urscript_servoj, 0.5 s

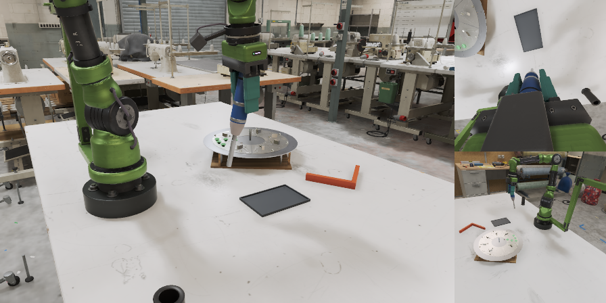R joints -27 -21 -59 114 -37 87 -48, 223 -197 254, 12 6 -99, -8 -99 -7, 38. Camera -172 -743 401, 51 79 -35, 84 -54 1
servoj([-0.4708, -0.3643, -1.0283, 1.9906, -0.6525, 1.5128, -0.8415])
rq_move(153)

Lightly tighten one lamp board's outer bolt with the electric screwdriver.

servoj([-0.6895, -0.2081, -1.0002, 1.9694, -0.4451, 1.4045, -0.9084])
rq_move(254)
